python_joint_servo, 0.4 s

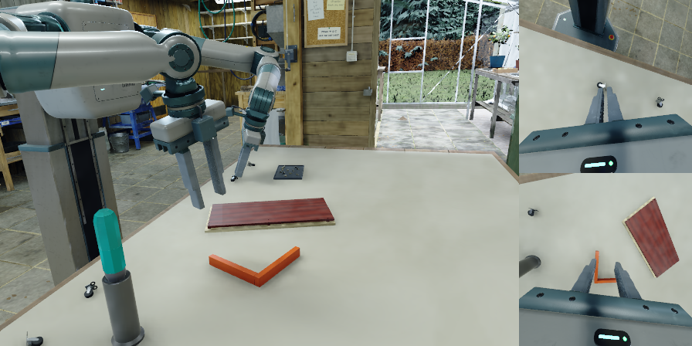R joints 77 61 -81 109 -90 80 -109, 566 -320 912, 3 21 -98, 40 89 20, 44. L joints 78 38 -105 114 -87 82 -80, 412 185 789, -38 6 -92, -39 89 22, 9. Torso joints 702. Base. Camera 882 -897 1156, -33 89 -30, 94 33 -5
right.servo_j([1.352, 1.064, -1.416, 1.899, -1.567, 1.395, -1.911])
right.gripper.move(0.044)
left.servo_j([1.361, 0.664, -1.835, 1.982, -1.521, 1.435, -1.389])
left.gripper.move(0.009)
torso.move(0.702)
base.move(0.000, 0.000, 0.000)

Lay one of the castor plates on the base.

left.servo_j([1.350, 0.665, -1.839, 1.979, -1.533, 1.428, -1.390])
